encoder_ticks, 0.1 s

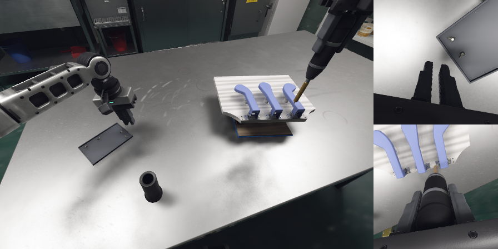R joints 113 54 -93 79 101 -108 28, 478 -351 1060, -1 0 -100, -3 -100 0, 37. L joints 66 32 -70 75 77 -85 33, 529 166 800, 0 -16 -99, 10 98 -16, 11. Torso joints 350. Base. Head -4 48. Camera 119 -6 1222, 67 -5 -74, -7 -100 0
3334,2668,992,2948,3192,819,2362,37,2805,2417,1253,2900,2920,1078,2424,11,350,0,0,2048,2002,2594

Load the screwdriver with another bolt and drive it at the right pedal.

3303,2690,985,2984,3178,856,2371,27,2824,2437,1197,2936,2881,1062,2346,11,351,0,0,2048,2000,2594
